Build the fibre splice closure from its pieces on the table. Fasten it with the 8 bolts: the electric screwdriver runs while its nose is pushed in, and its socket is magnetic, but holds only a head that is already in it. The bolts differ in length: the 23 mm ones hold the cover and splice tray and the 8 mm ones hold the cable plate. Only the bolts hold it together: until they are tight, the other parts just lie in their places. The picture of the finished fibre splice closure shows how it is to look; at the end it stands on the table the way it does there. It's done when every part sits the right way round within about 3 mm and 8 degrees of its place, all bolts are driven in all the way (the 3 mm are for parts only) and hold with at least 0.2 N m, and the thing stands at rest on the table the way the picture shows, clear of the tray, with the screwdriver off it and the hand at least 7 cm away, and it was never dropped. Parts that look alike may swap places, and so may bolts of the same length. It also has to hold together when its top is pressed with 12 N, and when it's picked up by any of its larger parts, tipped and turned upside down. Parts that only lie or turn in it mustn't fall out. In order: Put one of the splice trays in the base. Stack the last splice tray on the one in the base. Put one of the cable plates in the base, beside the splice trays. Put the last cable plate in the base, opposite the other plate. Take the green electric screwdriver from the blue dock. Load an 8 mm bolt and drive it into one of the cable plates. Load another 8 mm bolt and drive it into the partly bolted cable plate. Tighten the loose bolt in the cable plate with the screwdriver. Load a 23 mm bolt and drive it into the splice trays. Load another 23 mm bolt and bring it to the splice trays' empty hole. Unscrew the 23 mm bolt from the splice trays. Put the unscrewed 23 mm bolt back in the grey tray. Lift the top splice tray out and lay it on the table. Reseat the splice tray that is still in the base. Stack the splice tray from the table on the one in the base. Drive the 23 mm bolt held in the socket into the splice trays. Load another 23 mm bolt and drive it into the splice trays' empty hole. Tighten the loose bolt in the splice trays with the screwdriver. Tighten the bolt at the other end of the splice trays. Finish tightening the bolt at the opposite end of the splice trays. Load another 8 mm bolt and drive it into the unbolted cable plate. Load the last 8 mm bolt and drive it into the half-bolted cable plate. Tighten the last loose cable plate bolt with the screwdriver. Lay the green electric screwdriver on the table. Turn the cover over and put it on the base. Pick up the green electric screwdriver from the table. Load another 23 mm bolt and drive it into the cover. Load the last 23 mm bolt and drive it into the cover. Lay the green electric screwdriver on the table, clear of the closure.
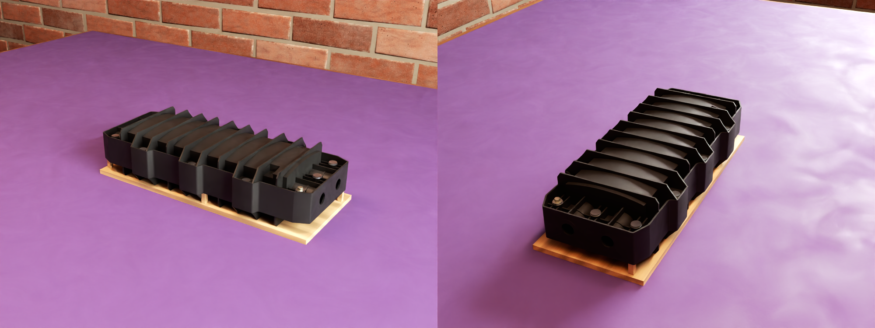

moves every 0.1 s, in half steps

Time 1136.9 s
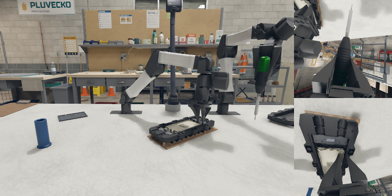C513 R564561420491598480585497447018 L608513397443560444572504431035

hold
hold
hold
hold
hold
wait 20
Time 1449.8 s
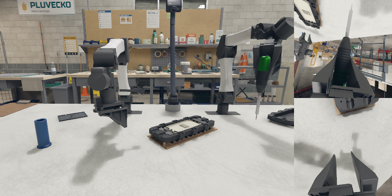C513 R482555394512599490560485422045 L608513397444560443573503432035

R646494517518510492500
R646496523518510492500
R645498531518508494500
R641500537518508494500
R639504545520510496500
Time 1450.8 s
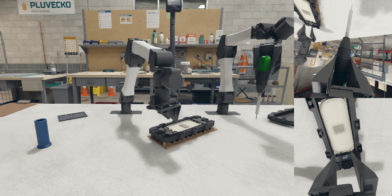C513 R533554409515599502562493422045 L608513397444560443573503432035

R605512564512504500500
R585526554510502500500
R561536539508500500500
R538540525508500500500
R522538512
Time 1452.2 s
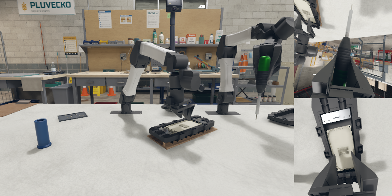C513 R546556418515599505564494423045 L608513397444560443573503432035

hold
hold
hold
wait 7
R502528498504502502500
R496536488498500502500
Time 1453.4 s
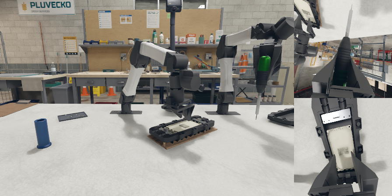C513 R546556418515599505564495423045 L608513397444560443573503432035

R492546480496498504500
R490558478494498504500
R488564482
R486566488498498506500
R486560492500500506500
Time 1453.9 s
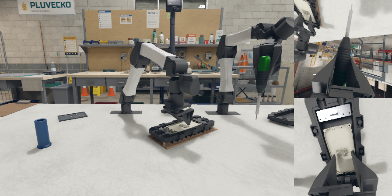C513 R545561417514599504564494423045 L608513397444560443573503432035

R492550496502500506500
R494540498
hold
hold
hold
hold
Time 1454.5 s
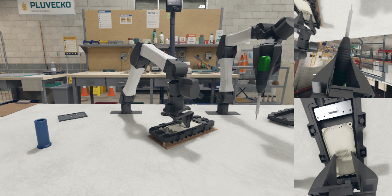C513 R545563417514599504564494423045 L608513397444560443573503432035

hold
hold
hold
hold
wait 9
R494528498502500506497
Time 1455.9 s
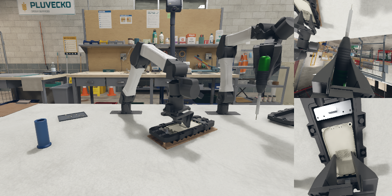C513 R545564417514599504564494423045 L608513397444560443573503432035

hold
R494528498502500506497
hold
R494526498502500504497
hold
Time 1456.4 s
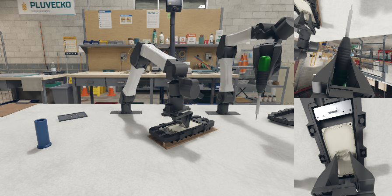C513 R545564417514599505564495423035 L608513397444560443573503432035

R494526498502500506497
hold
R494526496502500506497
hold
R494526496502500506497
R494526496502500506497
hold
R494526496502500506497
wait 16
R494520498502500504500
R498492502500500500500
R502462506500500496500
R502450508
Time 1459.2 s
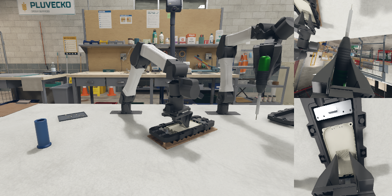C513 R545564417514599505564495423035 L608513397444560443573503432035

R500440510
R500432506500502494500
R502428504
R506428500496502492500
R510432498494500490500
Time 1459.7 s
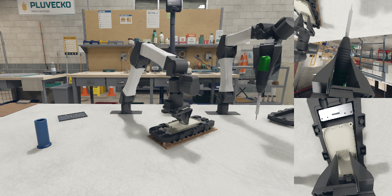C513 R545559418513599506564496423035 L608513397444560443573503432035

R510442498
hold
hold
hold
R506458500
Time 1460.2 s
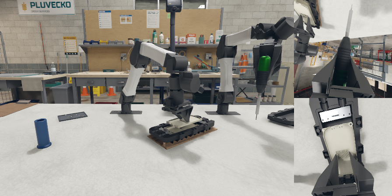C513 R545557417514599505564495423035 L608513397444560443573503432035

hold
hold
R506460500
hold
hold
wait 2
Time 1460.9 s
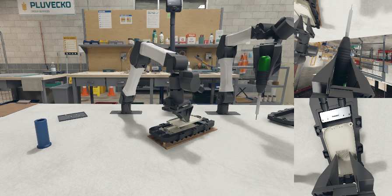C513 R545557417514599505564495423035 L608513397444560443573503432035

hold
hold
hold
hold
hold
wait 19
